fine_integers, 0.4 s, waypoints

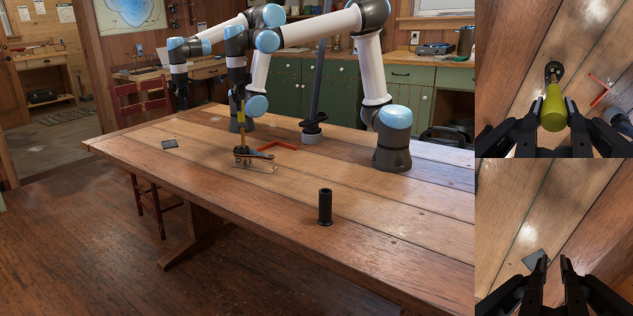R 440 -399 231, 0 0 -100, 85 52 0, 21. L 414 -51 272, -1 0 -100, -86 -50 0, 34. Camera 1416 995 641, -63 -68 -38, -71 70 -8
43956,-39925,23089,-15331,-27417,-7,2067,41398,-5125,27247,27234,-15655,-136,3408

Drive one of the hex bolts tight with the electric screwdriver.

43950,-39935,23087,-15334,-27415,-7,2067,41329,-5113,26719,27227,-15657,-71,2048
